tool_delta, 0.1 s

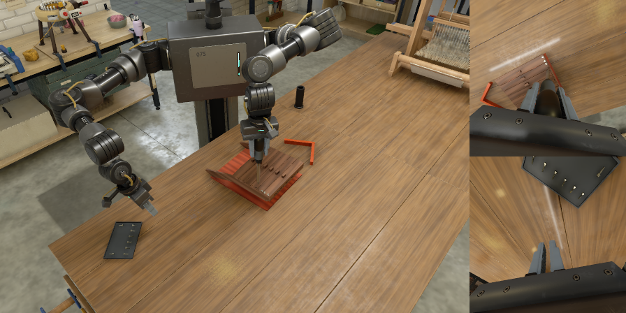R -295 900 758, 34 94 4, -65 21 73, 9. L 58 760 880, 0 100 0, -98 0 -17, 35. Base. Camera 1008, -2 66 75, 100 3 0

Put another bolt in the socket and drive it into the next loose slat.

R532514489493517540501 L500500498500500500490 B500500500
